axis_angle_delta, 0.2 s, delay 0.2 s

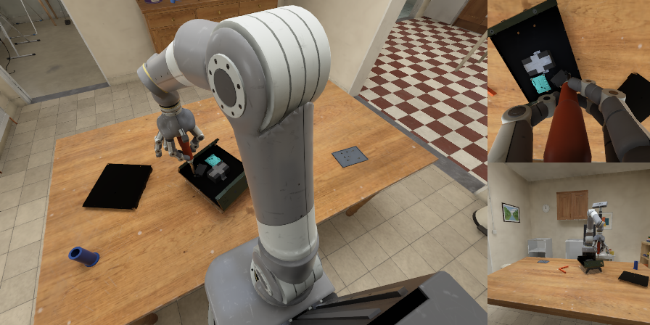R 534 107 231, 0 -1 -100, -1 100 -1, 18, tips 0 -23 175, 30 7 177, 0 19 177, -30 94 176. Base. Camera 8 125 775, 56 -26 -79, -42 -91 0

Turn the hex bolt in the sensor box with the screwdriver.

position: -0.1 0.0 0.2; rotation: 0.09 -0.05 -0.99 4.9; gripper: 0.4; thumb: 0.0 2.4 -1.0; index: 0.0 -1.2 -0.5; middle: 0.0 -2.6 -1.3; ring: 0.0 0.0 0.0
base: 0.0 0.0 0.0
